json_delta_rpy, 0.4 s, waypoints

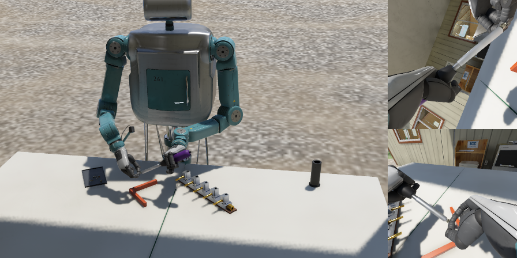R 442 -66 847, -18 62 -76, 98 6 -19, 0, tips 18 41 106, 19 54 108, 7 45 63. L 493 95 890, 73 30 -62, -69 29 -66, 0, tips 35 -64 103, 20 -37 68, 5 -37 67. Base. Camera 2022 437 1841, -89 -15 -43, -16 99 -2

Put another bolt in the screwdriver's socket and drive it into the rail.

{"right": {"position": {"x": 0.3, "y": 7.6, "z": 5.1}, "rotation": {"roll": 0.0, "pitch": 0.0, "yaw": 0.1}, "thumb": {"thumb_x": 1.0, "thumb_y": 12.1, "thumb_z": -7.0}, "index": {"index_x": 3.9, "index_y": -16.0, "index_z": -14.0}, "middle": {"middle_x": 0.0, "middle_y": -0.2, "middle_z": 0.3}}, "left": {"position": {"x": -0.3, "y": -0.1, "z": 0.4}, "rotation": {"roll": -0.1, "pitch": 0.2, "yaw": 0.0}, "thumb": {"thumb_x": -0.9, "thumb_y": -1.5, "thumb_z": -1.6}, "index": {"index_x": 1.3, "index_y": -8.1, "index_z": -10.4}, "middle": {"middle_x": -0.1, "middle_y": -9.8, "middle_z": -9.3}}, "base": {"forward": -0.8, "left": 0.3, "turn_left": 0.0}}
